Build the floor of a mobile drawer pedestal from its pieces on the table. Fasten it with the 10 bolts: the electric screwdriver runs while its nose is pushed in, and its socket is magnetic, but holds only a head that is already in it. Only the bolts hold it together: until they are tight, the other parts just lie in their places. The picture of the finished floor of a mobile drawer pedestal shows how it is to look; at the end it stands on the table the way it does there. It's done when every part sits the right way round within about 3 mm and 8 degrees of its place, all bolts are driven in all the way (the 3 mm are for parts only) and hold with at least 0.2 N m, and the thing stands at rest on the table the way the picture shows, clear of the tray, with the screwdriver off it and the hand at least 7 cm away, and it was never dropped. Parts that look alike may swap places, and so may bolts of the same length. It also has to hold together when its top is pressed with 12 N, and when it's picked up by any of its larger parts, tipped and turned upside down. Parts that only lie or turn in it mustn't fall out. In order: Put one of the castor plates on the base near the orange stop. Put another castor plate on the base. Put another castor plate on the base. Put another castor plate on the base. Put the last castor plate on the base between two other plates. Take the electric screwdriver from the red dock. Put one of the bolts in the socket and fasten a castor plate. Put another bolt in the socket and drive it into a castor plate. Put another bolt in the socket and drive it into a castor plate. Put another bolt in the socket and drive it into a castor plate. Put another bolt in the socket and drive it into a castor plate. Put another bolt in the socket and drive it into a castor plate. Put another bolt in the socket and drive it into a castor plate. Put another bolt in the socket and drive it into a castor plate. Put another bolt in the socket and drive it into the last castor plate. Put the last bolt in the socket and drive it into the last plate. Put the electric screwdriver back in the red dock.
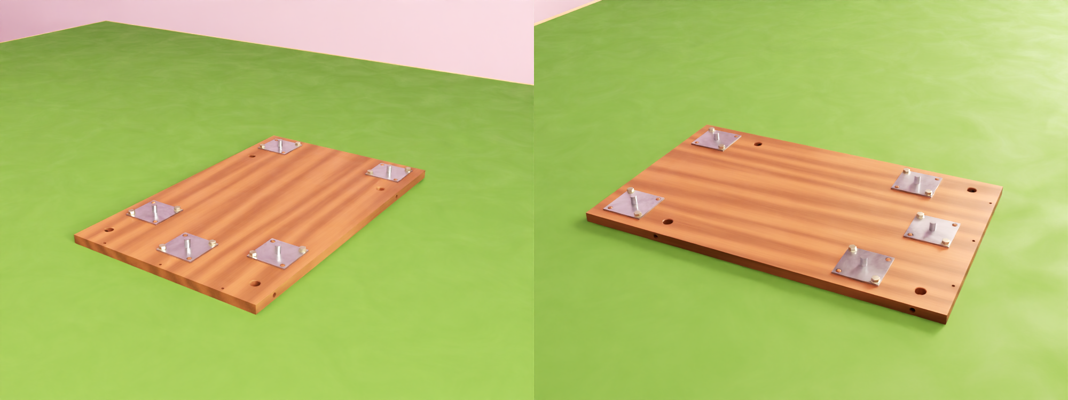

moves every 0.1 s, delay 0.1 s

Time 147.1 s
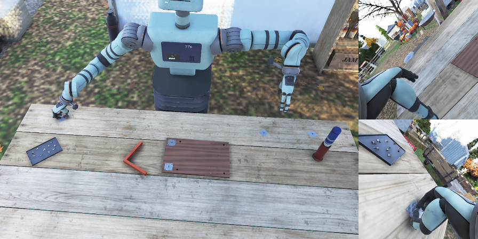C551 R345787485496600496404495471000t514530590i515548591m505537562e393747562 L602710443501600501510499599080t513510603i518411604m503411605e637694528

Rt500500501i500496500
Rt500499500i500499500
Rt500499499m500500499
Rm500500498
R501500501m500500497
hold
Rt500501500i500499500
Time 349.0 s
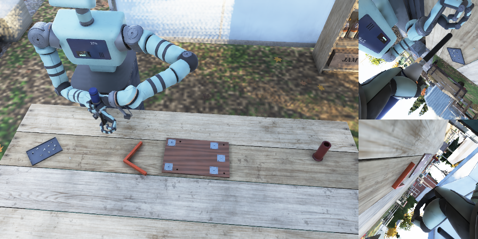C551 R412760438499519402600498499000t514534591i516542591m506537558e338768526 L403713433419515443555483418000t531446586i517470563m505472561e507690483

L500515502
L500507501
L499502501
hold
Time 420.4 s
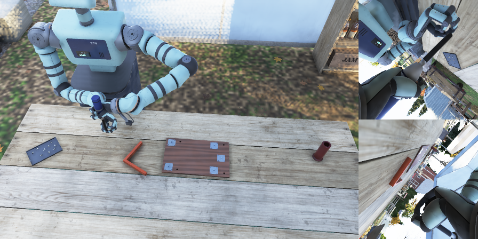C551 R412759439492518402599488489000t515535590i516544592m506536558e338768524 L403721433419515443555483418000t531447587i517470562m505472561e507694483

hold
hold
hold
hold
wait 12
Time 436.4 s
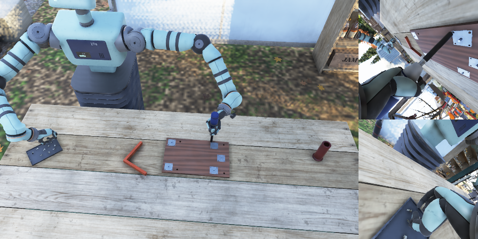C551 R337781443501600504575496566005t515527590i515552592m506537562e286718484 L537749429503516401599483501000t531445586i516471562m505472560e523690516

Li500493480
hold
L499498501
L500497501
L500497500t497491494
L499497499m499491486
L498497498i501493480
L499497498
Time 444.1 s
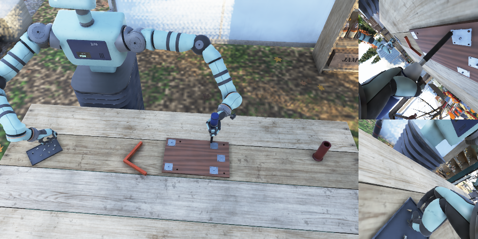C551 R337781443501600504575496566005t515527590i515552592m506537562e286718484 L537750428503515401599483501000t531445586i517471562m505472560e523690516

hold
hold
Lm499491486
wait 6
L499499502m500491486
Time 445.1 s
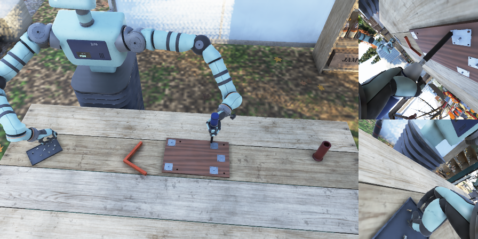C551 R337781443501600504575496566005t515527590i515552592m506537562e286718484 L537750428503515401599483501000t531445586i517471562m504472560e523691515

L499500501
L498500501
L498500501i500493480
L499502502
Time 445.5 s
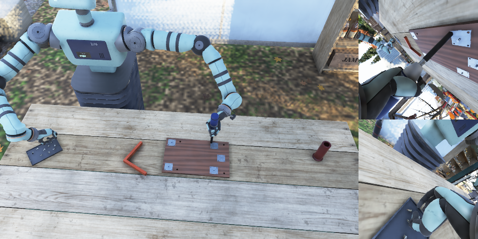C551 R337781443501600504575496566005t515527590i515552592m506537562e286718484 L536751428503516401599483501000t531445586i516471562m504472560e523691515

L500503502m501491486
hold
L499502501
Li501493480
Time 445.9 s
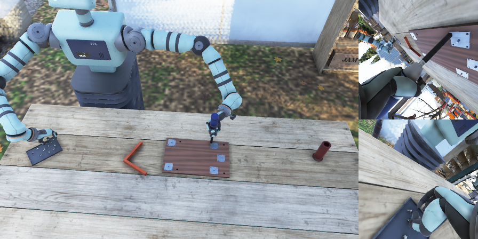C551 R337781443501600504575496566005t515527590i515552592m506537562e286718484 L537751428503516401599483501000t530445586i516471562m505472560e523692515

hold
L499501502
hold
hold
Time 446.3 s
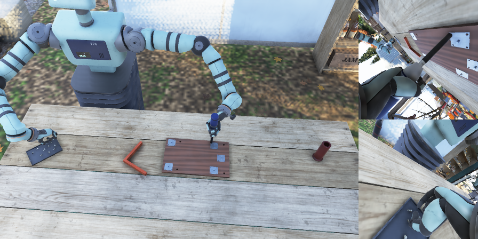C551 R337781443502600504575496566005t515527590i515552592m506537562e286718484 L537751428503516401599483501000t530445586i516471562m505472560e523692515

L498502502i502493480
hold
L499501502
L499502502
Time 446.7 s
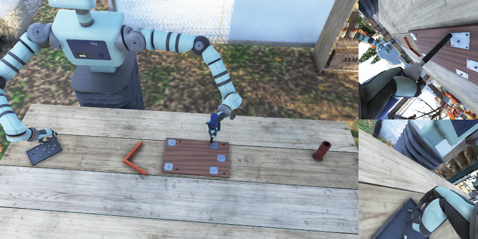C551 R337781443501600504575496566005t515527590i515552592m506537562e286718484 L536752428503516401599483501000t531445586i516471562m505472560e523692515

hold
hold
Lm500491486
hold
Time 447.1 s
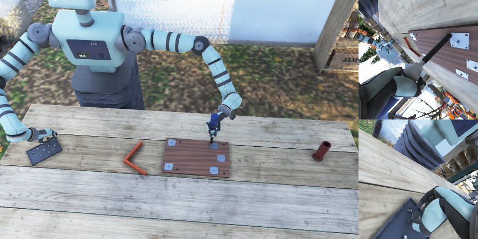C551 R337781443501600504575496566005t515527590i515552592m506537562e286718484 L536752428503516401598483501000t531445586i517471562m505472560e523692515

L499502501
hold
hold
hold
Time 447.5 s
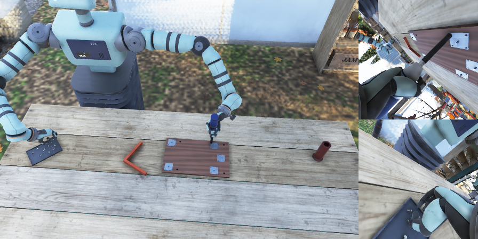C551 R337781443502600504575496566005t515527590i515552592m506537562e286718484 L536752428503516401599483501000t531445586i517471562m505472560e523692515

L500501502499500500500
hold
L499501502
hold
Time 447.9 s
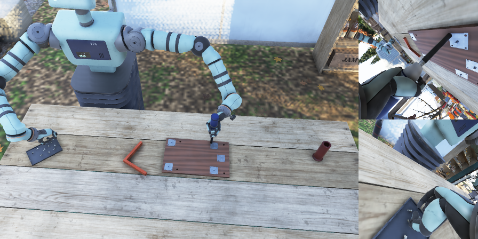C551 R337781443502600504575496566005t515527590i515552592m506537562e286718484 L537752428503516401599483501000t531445586i517471562m505472560e523692515

hold
hold
Li501493480
hold
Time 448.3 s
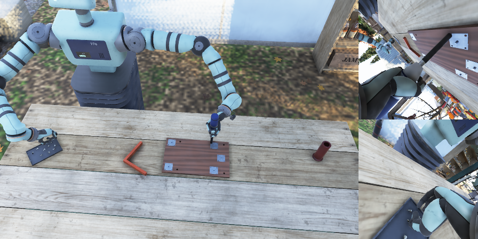C551 R337781443501600504575496566005t515527590i515552592m506537562e286718484 L537752429504516401599483501000t531445586i517471562m505472560e523692515

hold
hold
hold
hold
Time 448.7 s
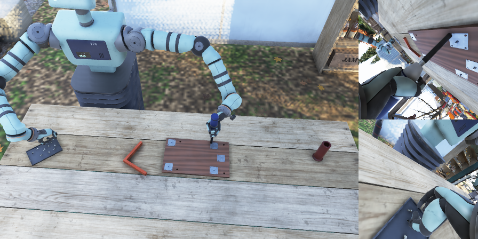C551 R337781443501600504575496566005t515527590i515552592m506537562e286718484 L537752428504516401599483501000t531445586i516471561m505472560e523692515

L499501500501500500500
L498502495505500500500
L498503490509500499500
L497506487514501499500
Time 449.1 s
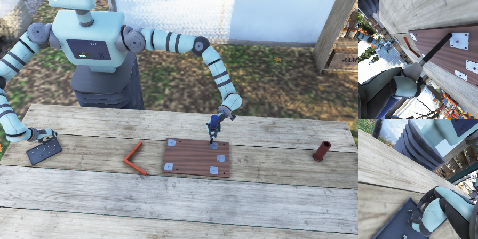C551 R337781443501600504575496566005t515527590i515552592m506537562e286718484 L536753427504521402598483500000t531445586i516471561m505472560e523692514

L497507484517500499500
L497508484518500498500
L498508486517500498500
L498505490512499499500
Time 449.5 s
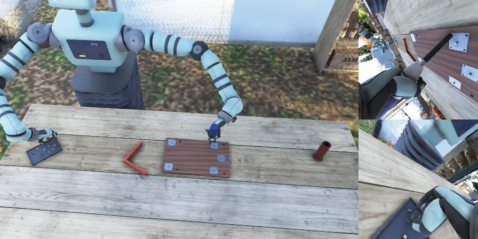C551 R337781443501600504575496566005t515527590i515552592m506537562e286718484 L536758419504548412598481493000t531445586i516471562m505472560e520695506

L498500497507499499500e495500489
Re503497499 L499494504500499500500
L499487510493499501500
L499484515486500501500
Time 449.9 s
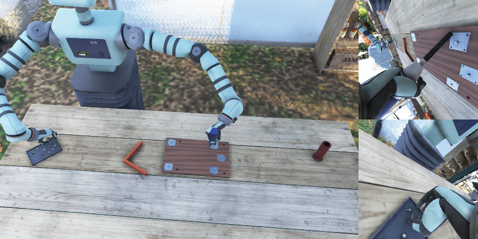C551 R337782443501600504575496566005t515527590i515552592m506537562e287717484 L536758419505550414598481494000t531445586i516471561m505472560e520693505

L500480517481501501500
L500484520481501502500
L501487519483500502500
L501490514487500501500
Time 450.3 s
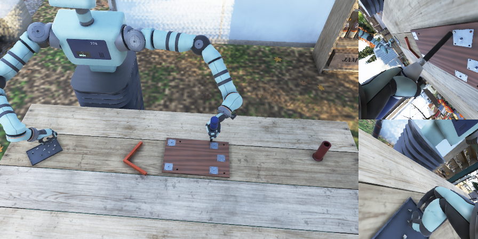C551 R337781443501600504575496566005t515527590i515552592m506537562e286717484 L536750426503526403598482499000t531445586i516471561m505472560e522690514

L501493510492500501500
hold
L498497502
hold
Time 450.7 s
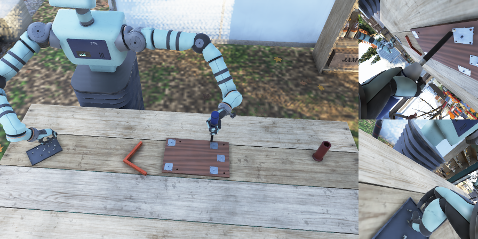C551 R337781443501600504575496566005t515527590i515552592m506537562e286717484 L537748428503515401599483501000t531445586i516471561m505472560e523689516

Lm500490487
hold
hold
hold
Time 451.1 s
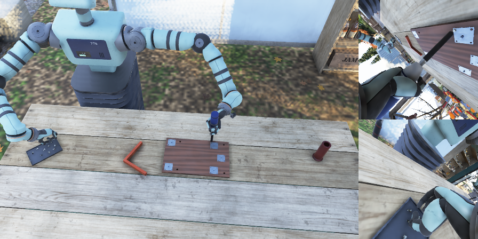C551 R337781443501600504575496566005t515527590i515552592m506537562e286717484 L536748429503515401599483501000t531445586i516471561m505472560e523689516

hold
hold
hold
hold
hold
hold
hold
hold
Lm500491486
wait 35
Lm500491485
hold
hold
hold
hold
hold
Lm500491486
hold
hold
hold
hold
hold
hold
L498496501
L494491502500500500500
L489483503499500500500
L482472504499501501500
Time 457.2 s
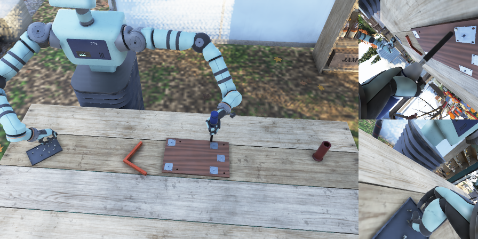C551 R337781443501600504575496566005t515527590i515552592m506537562e286717484 L535746429503515401599483501000t531445586i516471561m505472560e523685518

L475465504499503501500
L466466503500506501500
L459472500500509500500
L455481499500511500500
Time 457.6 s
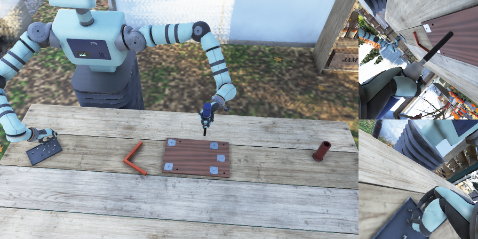C551 R337781443501600504575496566005t515527590i515552592m506537562e286717484 L525735430499514401599484497000t531445586i516471561m505472560e521675521

L453488500500513500500
L451492500500513500500
L450494499501513500500
L450494500501513501500
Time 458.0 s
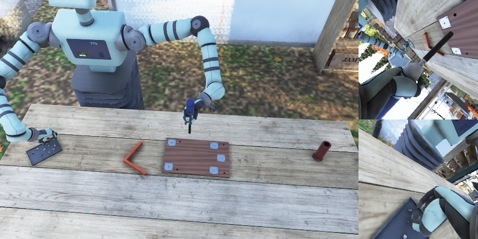C551 R337781443501600504575496566005t515527590i515552592m506537562e286717484 L504730429483513402597484481000t531445586i516471561m504472560e520671522

L450493502501513500500
L449492502500513500500
L448490502500513500500
L447491503501513500500
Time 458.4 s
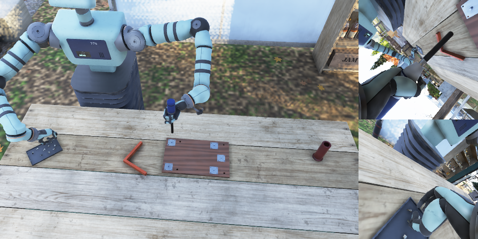C551 R337781443501600504575496566005t515527590i515552592m506537562e286717484 L481728429465513407592484463000t531445586i516471561m504472560e521673520

Ri500501500 L447493503501513500500
R498500502500502500500 L449495503501512500500e500516482
R498501503500503499500 L450495503500512500500
R497503503500504499500 L449494503500513500500
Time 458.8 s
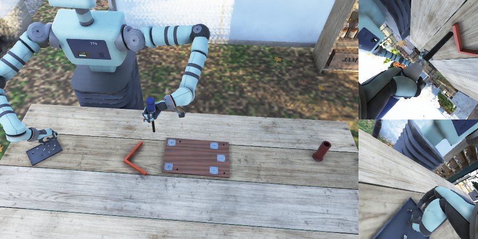C551 R337781443501600504576496565005t515527590i515553592m506537562e286717484 L458726430449514415584485447000t531445586i516471561m504472560e521678515

R496504503500505500500 L449493502501513500500
R496504503500504500500 L449492502501513499500
R498504502 L449492503500512499500
R499503502500501500500 L449493503500512500500e486514465
